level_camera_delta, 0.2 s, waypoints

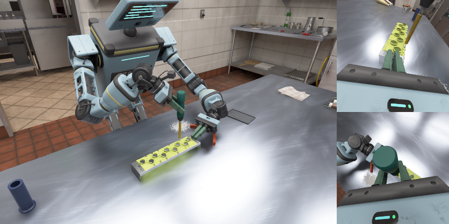R 54 394 722, 72 69 -5, -6 0 -100, 29. L 122 547 739, -66 28 -69, -72 0 69, 7. Base. Camera 601, 0 49 87, 100 0 0

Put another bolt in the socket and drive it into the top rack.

R500482500500500500471 L501502501501500499501 B500500500
